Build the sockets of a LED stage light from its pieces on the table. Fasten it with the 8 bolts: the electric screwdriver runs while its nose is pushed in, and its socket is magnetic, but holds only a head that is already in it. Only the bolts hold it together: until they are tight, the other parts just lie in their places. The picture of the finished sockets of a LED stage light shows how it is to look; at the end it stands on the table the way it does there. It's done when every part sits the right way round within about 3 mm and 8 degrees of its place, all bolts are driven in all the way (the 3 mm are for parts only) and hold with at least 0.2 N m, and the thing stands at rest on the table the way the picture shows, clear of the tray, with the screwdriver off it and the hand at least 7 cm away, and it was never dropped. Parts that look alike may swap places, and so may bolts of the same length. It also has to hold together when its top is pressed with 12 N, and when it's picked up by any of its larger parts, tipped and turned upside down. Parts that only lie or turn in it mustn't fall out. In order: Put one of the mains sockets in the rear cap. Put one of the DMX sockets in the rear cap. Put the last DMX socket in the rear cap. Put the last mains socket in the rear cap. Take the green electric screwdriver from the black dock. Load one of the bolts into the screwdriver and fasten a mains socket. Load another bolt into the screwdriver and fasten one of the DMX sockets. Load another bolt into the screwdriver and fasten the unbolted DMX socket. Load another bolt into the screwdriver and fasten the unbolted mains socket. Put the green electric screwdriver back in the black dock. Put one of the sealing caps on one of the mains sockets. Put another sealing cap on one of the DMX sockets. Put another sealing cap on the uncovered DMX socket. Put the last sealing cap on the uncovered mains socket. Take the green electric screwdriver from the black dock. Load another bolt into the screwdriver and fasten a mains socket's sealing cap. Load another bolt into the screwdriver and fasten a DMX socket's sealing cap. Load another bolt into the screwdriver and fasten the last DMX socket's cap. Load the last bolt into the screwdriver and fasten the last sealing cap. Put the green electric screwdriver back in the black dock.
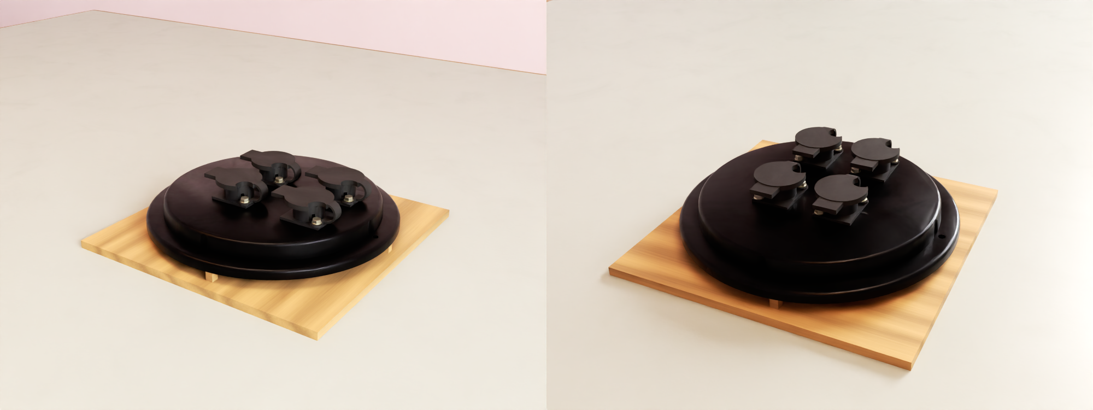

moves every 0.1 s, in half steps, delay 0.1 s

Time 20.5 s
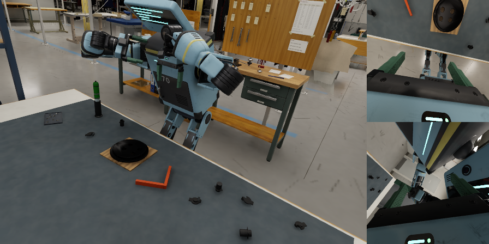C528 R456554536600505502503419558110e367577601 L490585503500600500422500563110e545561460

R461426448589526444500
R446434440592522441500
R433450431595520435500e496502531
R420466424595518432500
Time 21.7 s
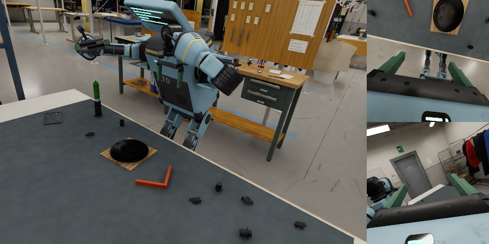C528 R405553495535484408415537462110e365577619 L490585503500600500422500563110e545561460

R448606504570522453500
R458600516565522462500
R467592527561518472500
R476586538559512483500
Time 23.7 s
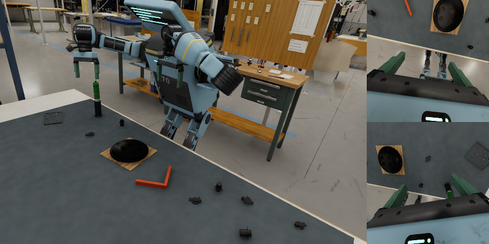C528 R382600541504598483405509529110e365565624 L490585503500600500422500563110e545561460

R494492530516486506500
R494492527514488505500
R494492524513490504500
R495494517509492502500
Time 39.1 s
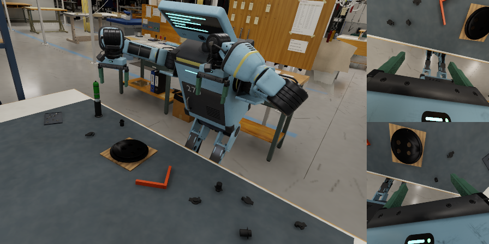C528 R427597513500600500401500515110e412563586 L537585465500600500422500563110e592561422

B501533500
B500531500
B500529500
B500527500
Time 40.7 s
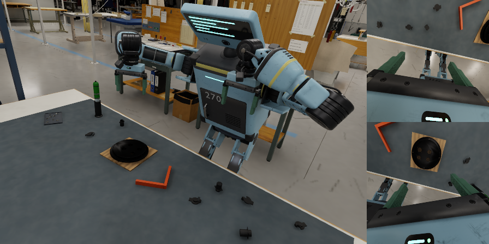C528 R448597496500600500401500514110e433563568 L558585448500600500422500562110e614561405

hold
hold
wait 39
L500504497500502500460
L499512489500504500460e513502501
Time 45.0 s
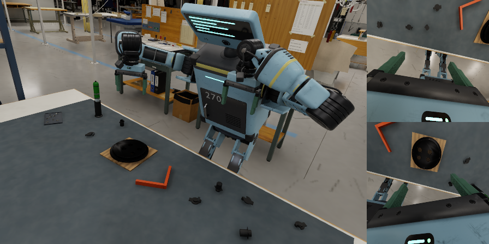C528 R448597495500600500401500514110e433563568 L558586448500600500422500563105e614562405

Re500500500 L503524476500510500460e530502500
L508540464500516500460e548504501
L511556453500520500468e555510502
L506554440499524501500e558510504
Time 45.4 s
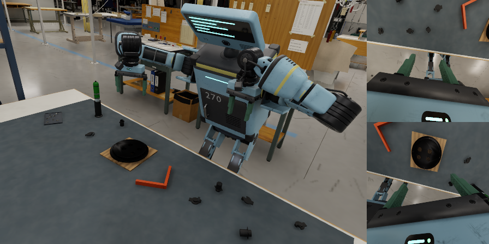C528 R448596495500600500401500514110e433563568 L559594440501600500430501571047e623562406

L507568433500528500500
L507570430500530500500
L510572430500530500500
L511570432499530501500
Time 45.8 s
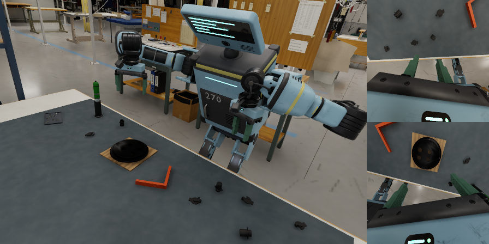C528 R448597495500600500401500515110e433564568 L561609425501600501447500585044e633572406

L514570431499530501500e537530510
L512572430500530500500
L511574432500530500500
L511574434499530501500
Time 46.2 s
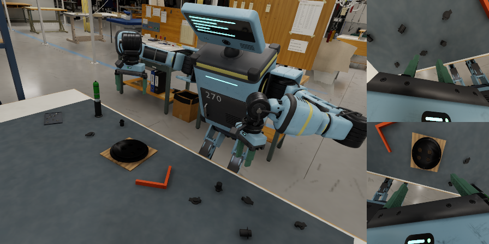C528 R448597496500600500401500514110e433563568 L563626410501600501468499595044e640579408

L511568434499530501500
L511566434499530499500
L511568434497530500500
L511570434499530501500
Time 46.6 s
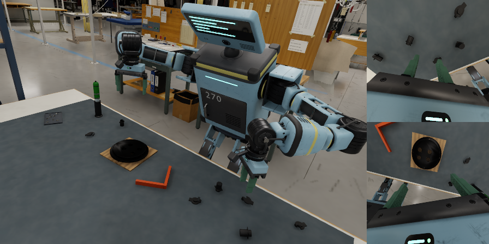C528 R448597495500600500401500514110e433563568 L566641396501600500491500600044e642584409

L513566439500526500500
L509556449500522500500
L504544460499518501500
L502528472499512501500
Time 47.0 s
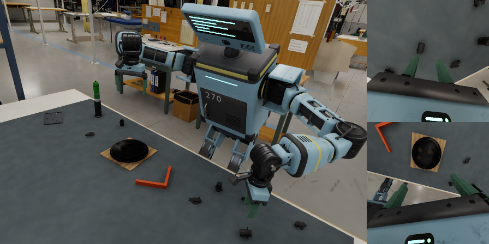C528 R448597495500600500401500515110e433563568 L568654384500600501509499600044e640588409

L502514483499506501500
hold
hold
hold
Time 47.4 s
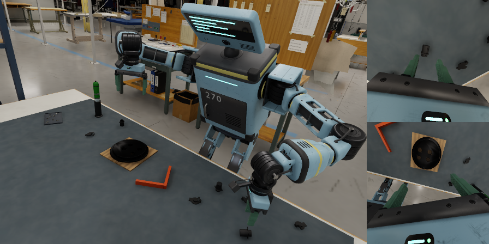C528 R448597495500600500401500514110e433563568 L568655382500600500511500599044e640589409

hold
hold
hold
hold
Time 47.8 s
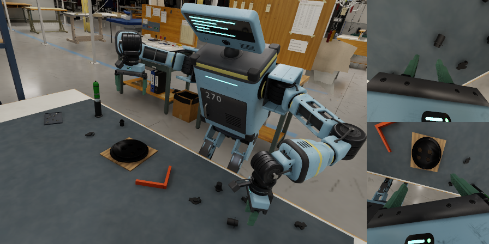C528 R448597495500600500401500514110e433563568 L568655382500600500511500599044e640589409

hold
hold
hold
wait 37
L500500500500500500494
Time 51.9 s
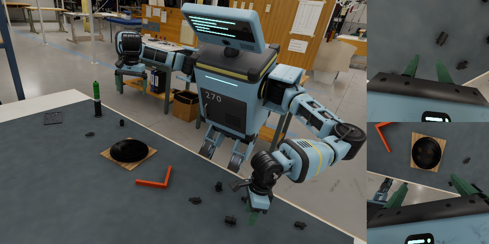C528 R448597495500600500401500514110e433563568 L568655382500600500511500599044e640589409

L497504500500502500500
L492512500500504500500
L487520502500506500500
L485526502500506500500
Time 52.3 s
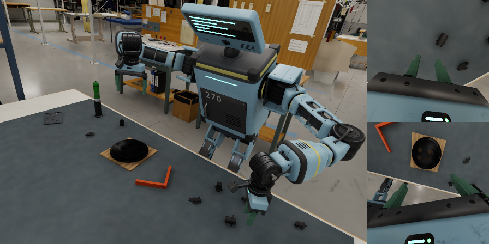C528 R448597495500600500401500514110e433563568 L567658382500600500514500599038e638590409

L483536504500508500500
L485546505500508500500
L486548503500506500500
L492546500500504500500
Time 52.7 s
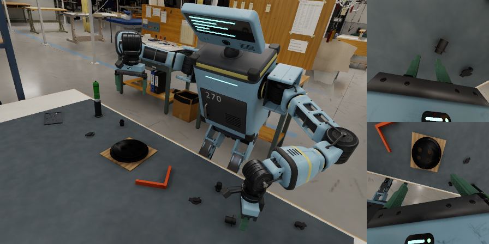C528 R448597495500600500401500514110e433563568 L563667383500600501519499598038e634594408

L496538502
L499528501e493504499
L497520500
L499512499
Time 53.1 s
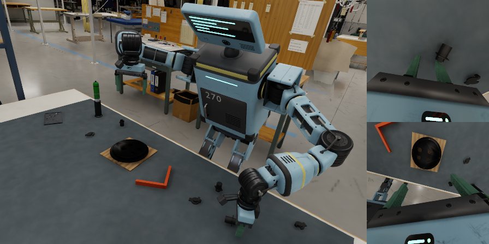C528 R448597495500600500401500514110e433563568 L563674383500600501520499598038e632596408

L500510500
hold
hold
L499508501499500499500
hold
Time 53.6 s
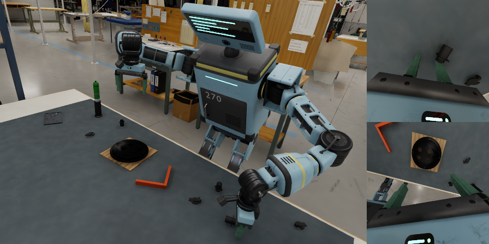C528 R448597496500600500401500514110e433563568 L563674383500600501520499598038e632597408

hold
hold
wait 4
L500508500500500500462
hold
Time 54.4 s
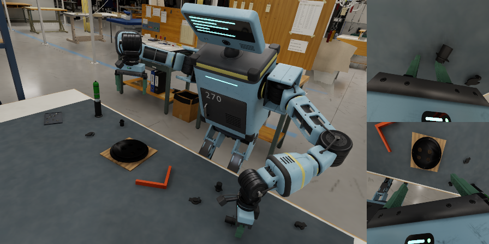C528 R448597496500600500401500514110e433563568 L563674383500600502520498598031e632597408

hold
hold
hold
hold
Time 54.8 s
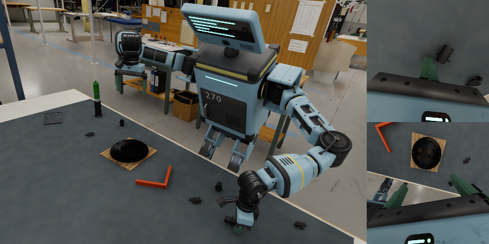C528 R448597495500600500401500515110e433563568 L563675383500600501520499598000e632597408

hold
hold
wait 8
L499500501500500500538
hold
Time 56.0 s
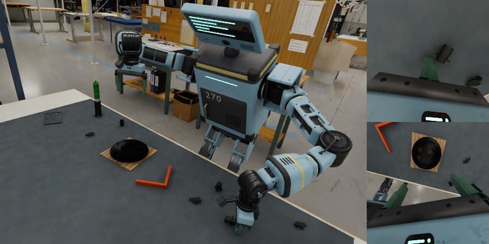C528 R448597495500600500401500514110e433563568 L563675383500600501520499598005e632597408

hold
hold
hold
hold
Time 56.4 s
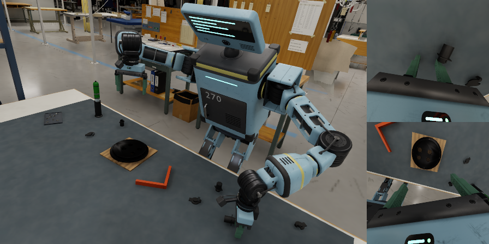C528 R448597495500600500401500514110e433563568 L563675383500600501520499598038e632597408

L501498499
L501488499
L501474499500500500506
L501458499
L503444497
